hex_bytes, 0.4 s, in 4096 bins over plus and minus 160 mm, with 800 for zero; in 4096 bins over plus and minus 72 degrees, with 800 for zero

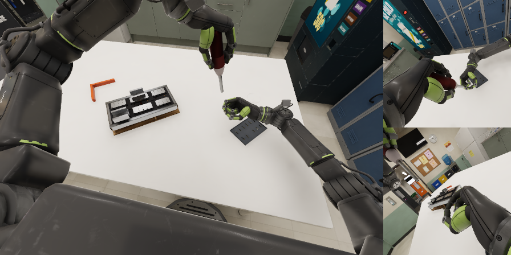R 124 438 363, -91 15 -39, -41 -19 89, 0, tips 18 41 106, 19 54 107, 7 45 63, -10 43 56, -22 42 51. L 71 222 368, 19 98 -3, -87 16 -46, 27, tips 16 -25 124, 24 -68 125, 6 -67 124, -10 -43 56, -22 -42 51. Base. Head 12 56. Camera 564, 0 83 56, 100 0 0

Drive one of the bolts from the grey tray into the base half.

8A38978D37CE96C8CDFFF8008008008008008008008008008008008008008008007FD803800800800800DF6800800800800800800800800800800800800800800800800800800800800
